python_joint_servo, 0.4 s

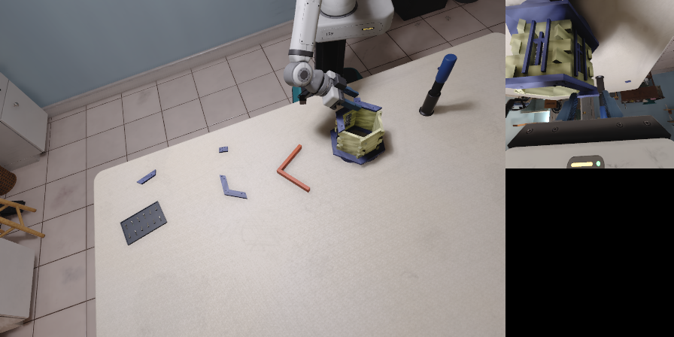R joints 18 46 89 51 75 45, 633 -9 148, 0 79 -61, -100 -1 0, 47. Torso joints 455. Base. Camera 1335 -187 937, -51 -16 -85, -3 98 -17
arm.servo_j([0.312, 0.798, 1.549, 0.886, 1.317, 0.779])
arm.gripper.move(0.047)
torso.move(0.455)
base.move(0.000, 0.000, 0.000)

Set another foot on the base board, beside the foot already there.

arm.servo_j([0.311, 0.780, 1.544, 0.882, 1.331, 0.797])
